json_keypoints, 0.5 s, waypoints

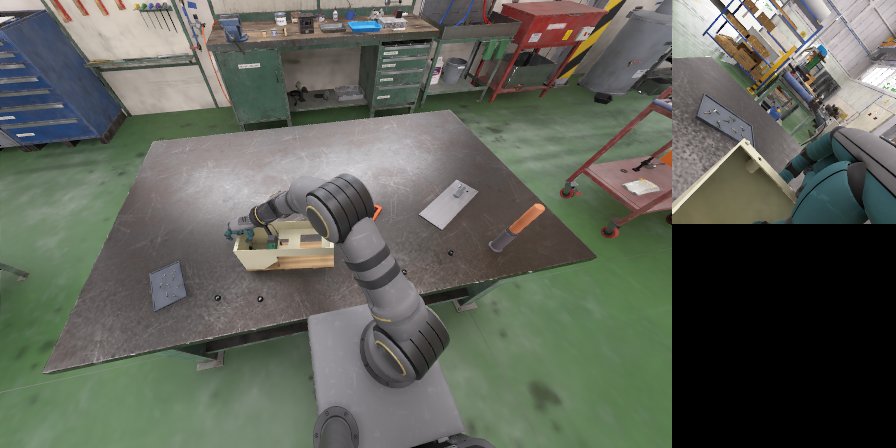R 453 374 883, 4 34 -94, 12 93 34, 23, tips 13 15 104, 13 64 105, 5 36 62. Base. Camera 12 145 1492, 58 -12 -81, -20 -98 0
{"arm": {"points": [448.1, 333.1, 996.0, 450.1, 353.7, 875.9, 455.4, 393.4, 890.4], "thumb": [12.6, 14.7, 104.1], "index": [12.9, 63.5, 104.8], "middle": [5.2, 36.4, 62.0]}, "base": [0.0, 0.0, 0.000]}

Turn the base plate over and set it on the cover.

{"arm": {"points": [448.2, 333.0, 1059.1, 450.2, 353.6, 939.0, 455.5, 393.3, 953.4], "thumb": [12.8, 15.2, 103.8], "index": [12.9, 63.3, 104.7], "middle": [5.2, 36.4, 62.1]}, "base": [0.1, 0.2, 0.000]}
